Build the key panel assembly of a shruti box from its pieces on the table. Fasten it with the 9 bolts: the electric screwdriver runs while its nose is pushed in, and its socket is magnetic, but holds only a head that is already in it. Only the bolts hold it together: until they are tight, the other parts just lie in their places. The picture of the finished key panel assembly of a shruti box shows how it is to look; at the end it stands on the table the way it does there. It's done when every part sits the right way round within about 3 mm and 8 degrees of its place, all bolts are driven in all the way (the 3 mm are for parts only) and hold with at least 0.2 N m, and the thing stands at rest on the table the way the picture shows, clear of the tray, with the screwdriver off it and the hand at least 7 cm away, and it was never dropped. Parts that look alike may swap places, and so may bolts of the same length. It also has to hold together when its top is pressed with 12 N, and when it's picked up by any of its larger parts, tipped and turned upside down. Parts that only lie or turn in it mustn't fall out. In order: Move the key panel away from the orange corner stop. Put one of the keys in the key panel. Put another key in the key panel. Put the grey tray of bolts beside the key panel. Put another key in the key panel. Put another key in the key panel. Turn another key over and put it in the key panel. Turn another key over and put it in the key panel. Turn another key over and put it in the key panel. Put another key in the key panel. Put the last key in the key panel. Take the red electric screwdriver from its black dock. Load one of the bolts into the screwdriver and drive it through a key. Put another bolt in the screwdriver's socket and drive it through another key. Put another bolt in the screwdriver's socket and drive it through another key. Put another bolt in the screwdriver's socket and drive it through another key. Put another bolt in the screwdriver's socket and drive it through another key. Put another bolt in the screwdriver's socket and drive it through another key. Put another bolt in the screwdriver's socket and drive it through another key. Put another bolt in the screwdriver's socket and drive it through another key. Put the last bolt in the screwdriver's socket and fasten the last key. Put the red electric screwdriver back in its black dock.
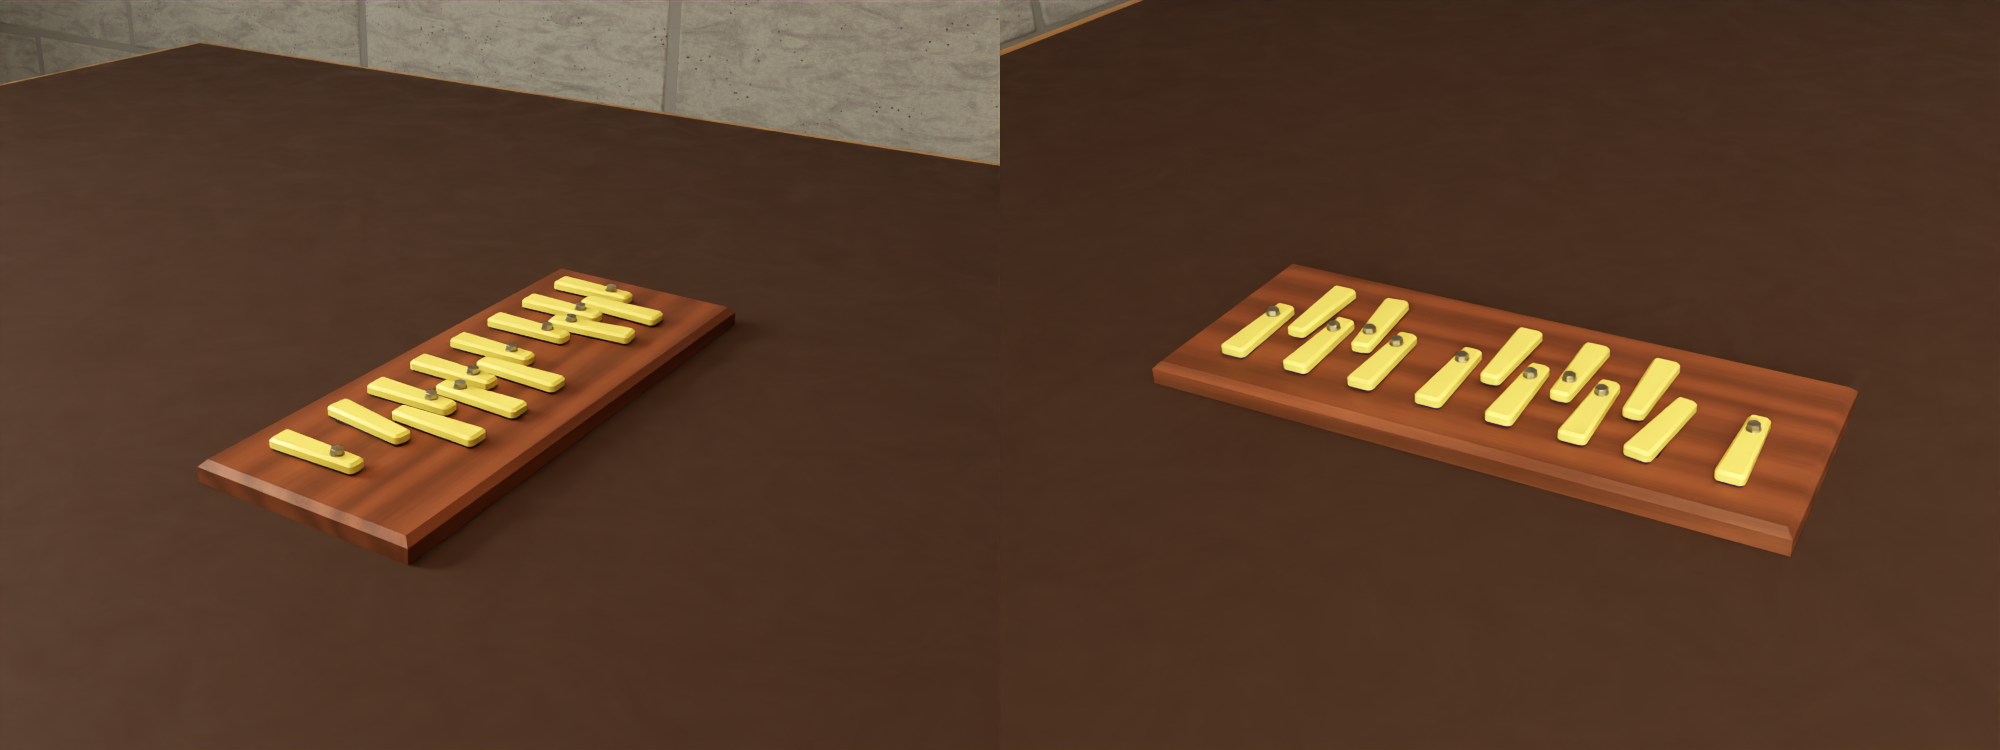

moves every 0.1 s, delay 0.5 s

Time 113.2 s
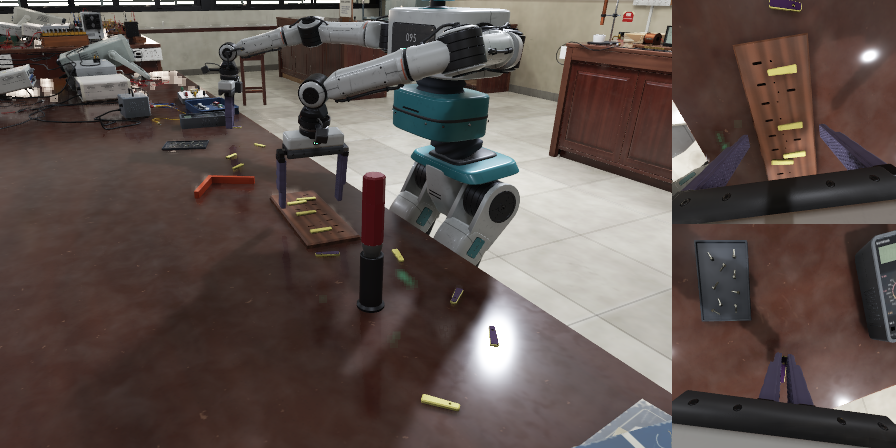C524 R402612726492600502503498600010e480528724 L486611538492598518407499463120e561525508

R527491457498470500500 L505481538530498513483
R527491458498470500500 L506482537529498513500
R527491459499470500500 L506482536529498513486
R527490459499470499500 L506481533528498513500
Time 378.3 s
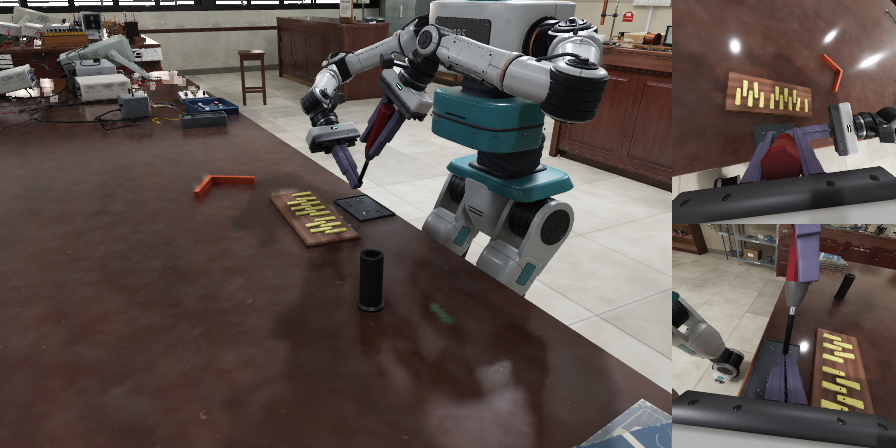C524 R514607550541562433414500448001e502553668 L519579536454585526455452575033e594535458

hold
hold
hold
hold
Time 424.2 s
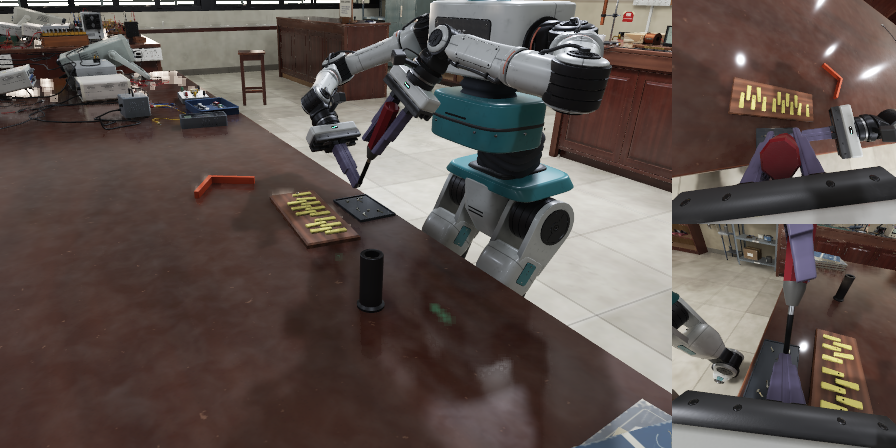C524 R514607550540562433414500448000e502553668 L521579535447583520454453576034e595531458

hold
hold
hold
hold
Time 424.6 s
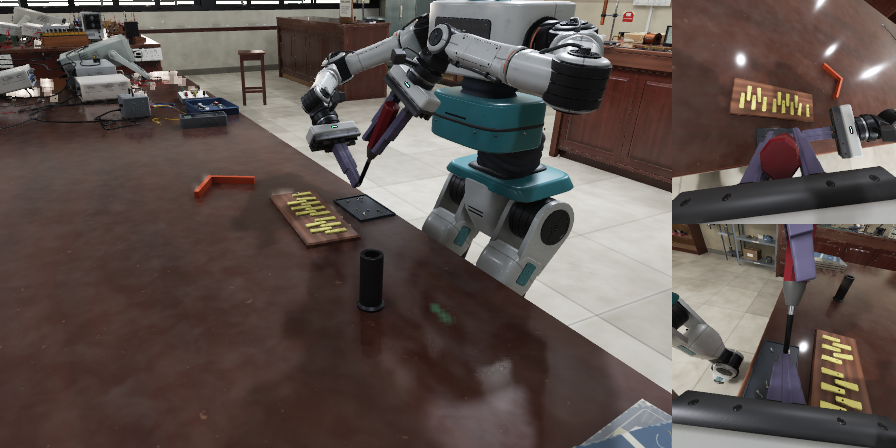C524 R514607549540562433414500448000e502553668 L521579535447583520454453576033e595531458

hold
hold
hold
hold
R500500500500500500514
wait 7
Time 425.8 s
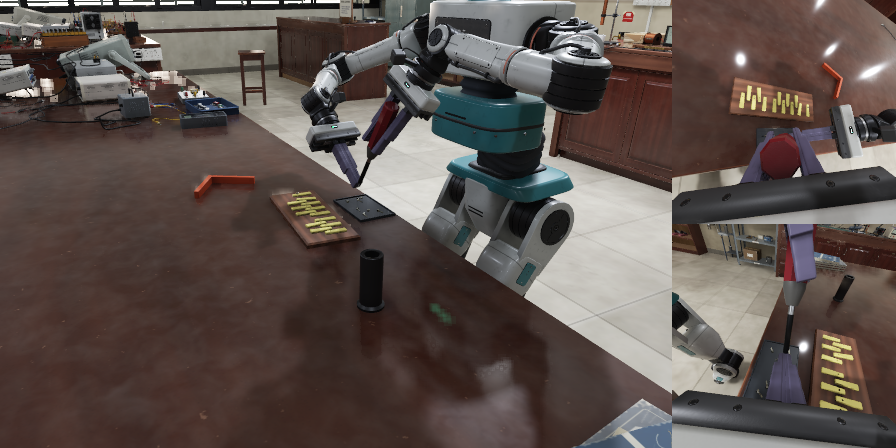C524 R514607549540562433414500448009e502553668 L520579535447583520454453576033e595531458

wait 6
L501498500
R500498502 L502494498
R499497503 L502490496
R496496504 L496487497498500499500
R493496505500500500503 L487488499495500497500
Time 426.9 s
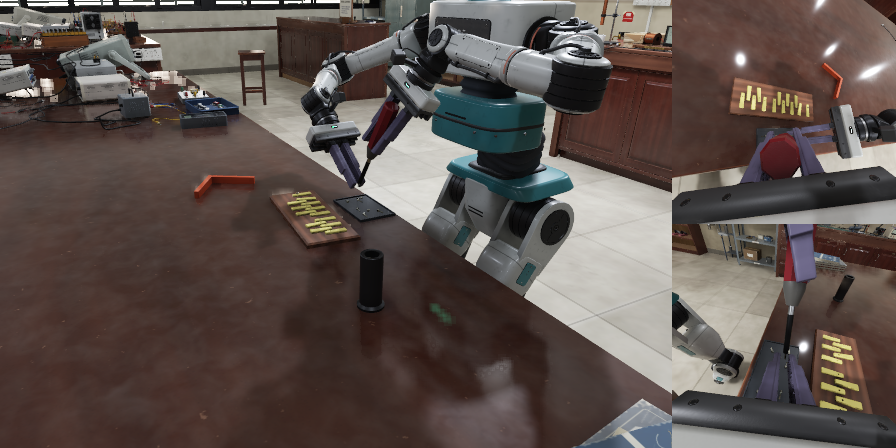C524 R514607549540562433414500448014e502553668 L521579535447583520454453576033e595531458

R488498505 L475494505492500495500
R484501505499500499495 L465501510490500494500
R478503505498501499500 L461503513489500494500
R474505505499501499491 L461503514489500494500
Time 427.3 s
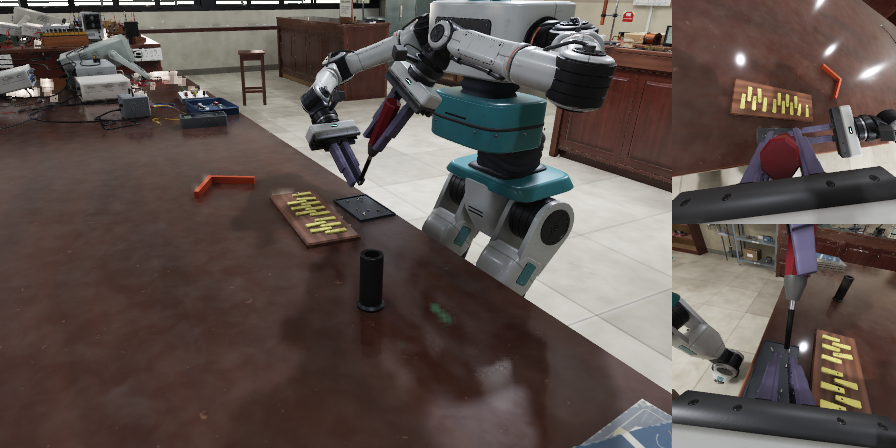C524 R514606550540562433414500448014e502553668 L521576534448583520454453576033e596530457

R471505505499501500500 L462502514489500494500
R469505505498501500494 L462501513489500494500
R470505505498501499500 L462500513490500494500
R473504504499501499500 L464500512490500495500
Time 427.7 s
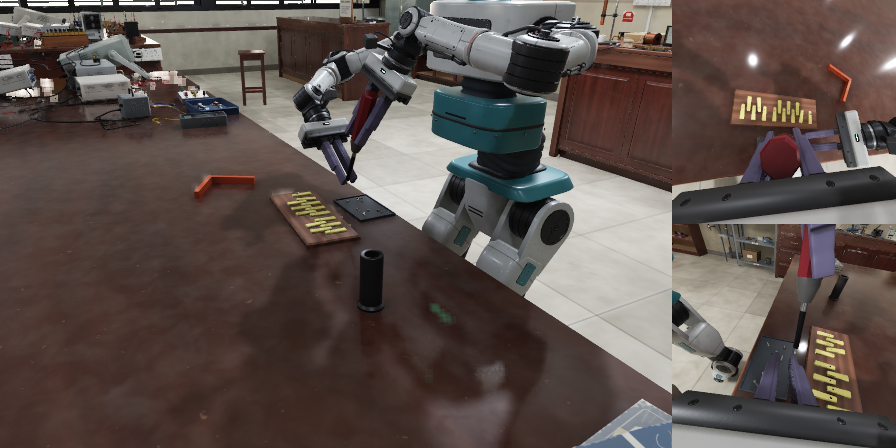C524 R509605552540562432414500449017e502552669 L511575536454588511451465580033e580526465

R478504504 L472503509491500496500
R482505503499501500500 L480506507494501497500
R489508501 L488510504497501499500
R496511501 L495512501
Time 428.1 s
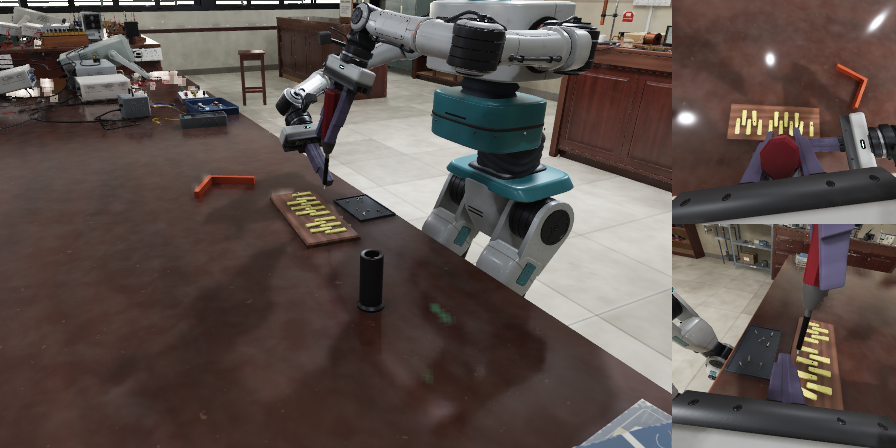C524 R495608555540559430413500450000e502554668 L492576542465594493448487585033e560520483

R499510501 L499512500
R500506500 L500509500
hold
R500501500 L500500500
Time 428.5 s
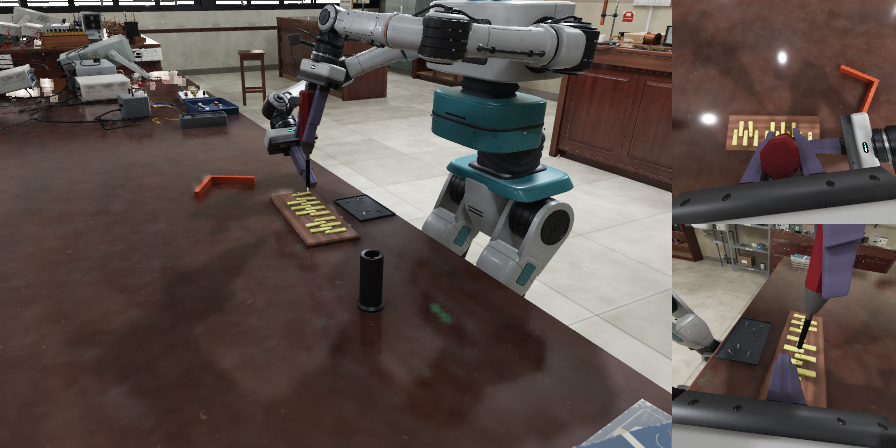C524 R486610556540558429413500451000e501556664 L481578546472594483448500586033e550518501

hold
hold
hold
hold
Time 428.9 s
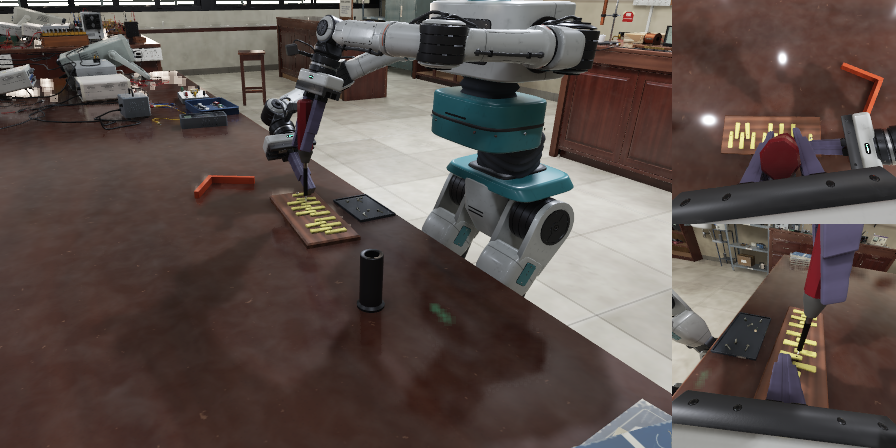C524 R485613556540558429413500451000e502557663 L480584546471594483449500586033e549520502

hold
hold
hold
hold
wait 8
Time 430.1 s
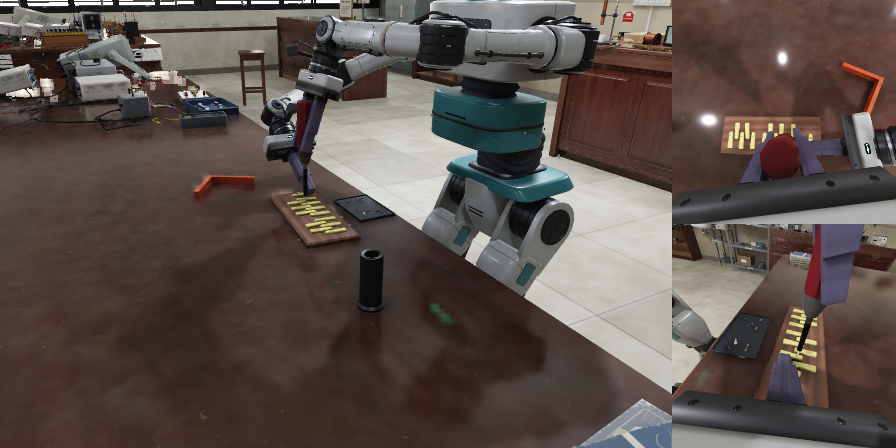C524 R485613556540558429413500451000e502557663 L480584546471594483449500586033e549521502

hold
hold
hold
hold
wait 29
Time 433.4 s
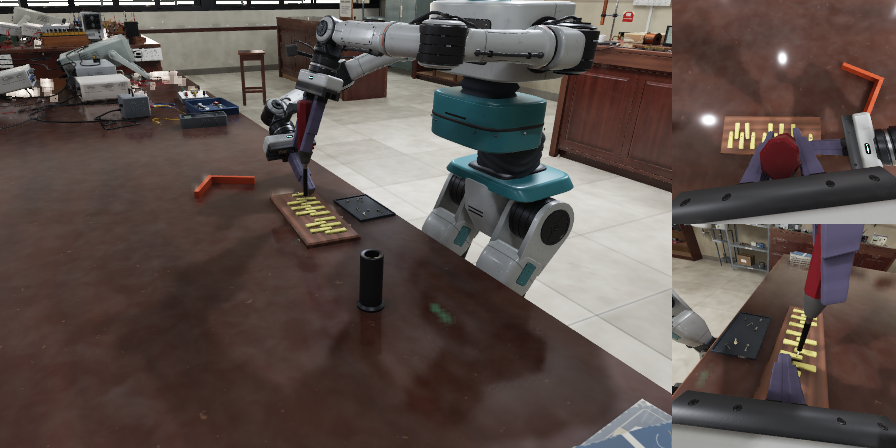C524 R485613556540558429413500451000e502557663 L480584546471594483449500586033e549521502

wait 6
R501502500 L501501501
R501505500 L501502501
R501506500 L501502501
R501504500 L500501501
L500501501
R500501501 L500501500
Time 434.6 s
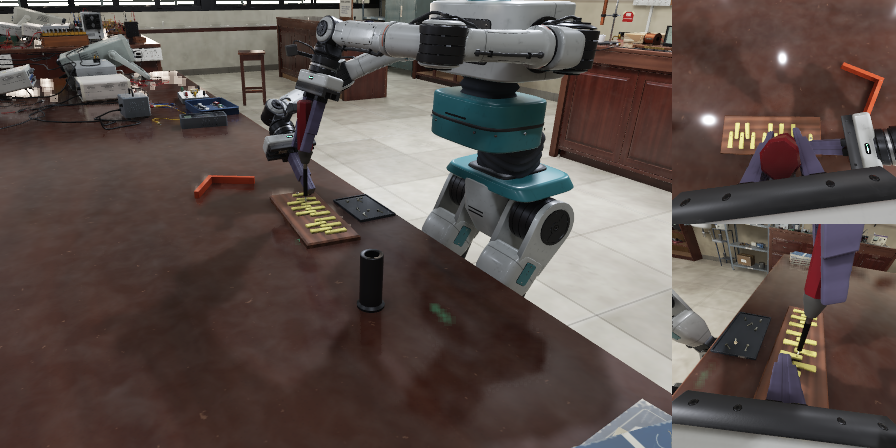C524 R485613556540558429413500451000e502557663 L480584546471594483449500586033e549521502

L500501500
L500501500
R500501500
hold
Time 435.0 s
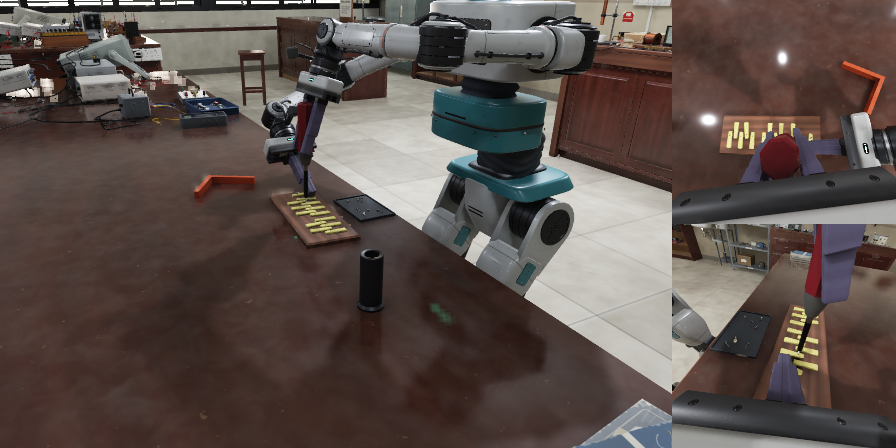C524 R486615556540558429413500451000e502558663 L480585547471594483449500586033e549521502

hold
hold
hold
hold
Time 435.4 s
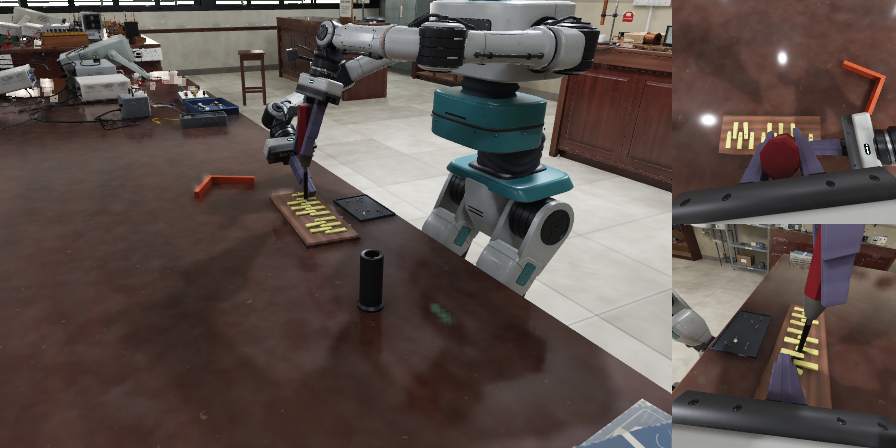C524 R486615556540558429413500451000e502558663 L480586547471594483449500586033e549522502

hold
hold
hold
hold
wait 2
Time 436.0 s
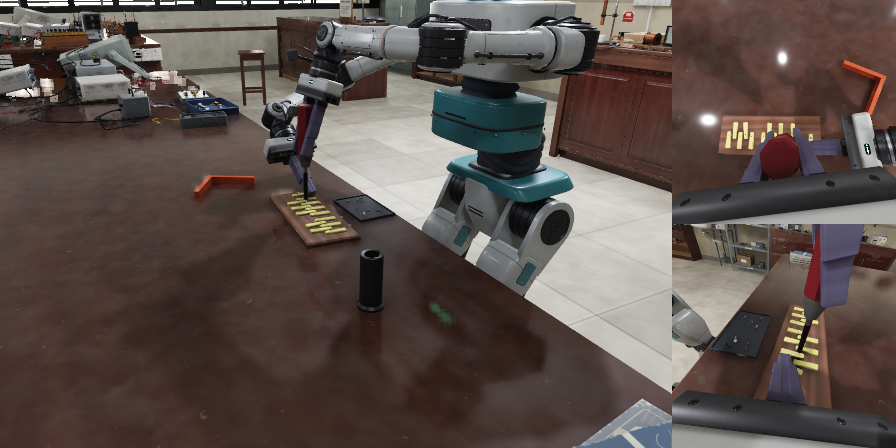C524 R486615556540558429413500451000e502558663 L480586547471594483449500586033e549522502

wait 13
L500500500
hold
L500500500
L500500500
L500501500
L500501500
L500501501
L500501501
hold
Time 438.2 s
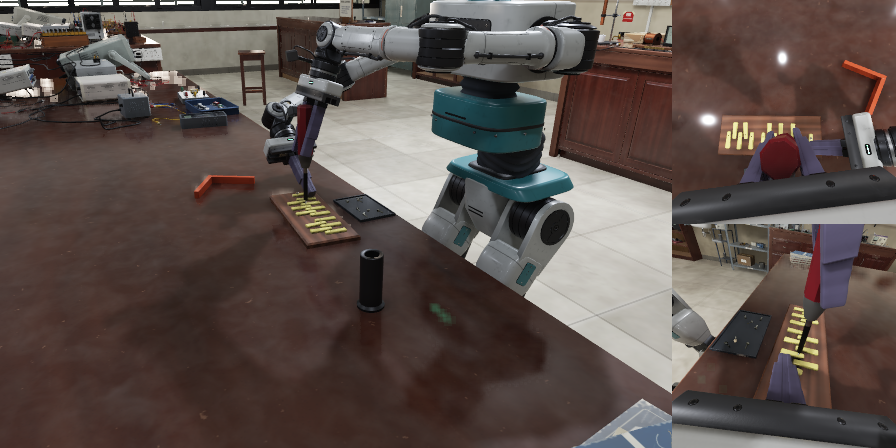C524 R486615556540558429413500451000e502558663 L480586547471594483449500586033e549522502

hold
hold
hold
hold
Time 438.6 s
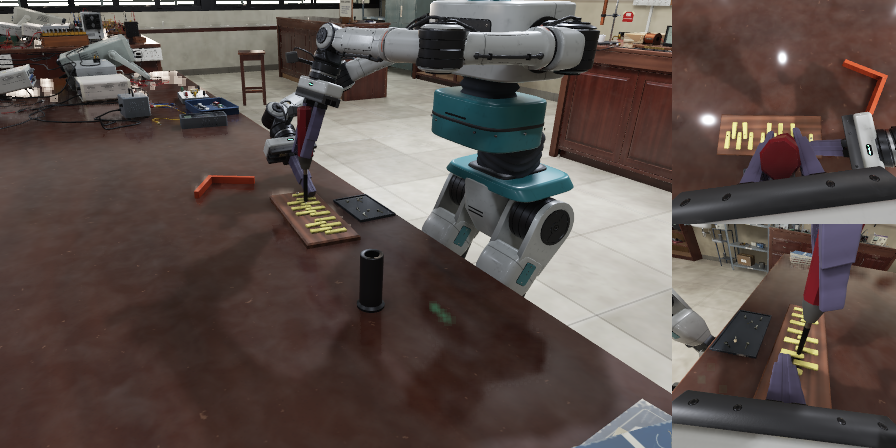C524 R486615556540558429413500451000e502558663 L480587547471594483449500586033e549523502

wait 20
L500501500
hold
L501503500
hold
L501503500
hold
hold
hold
hold
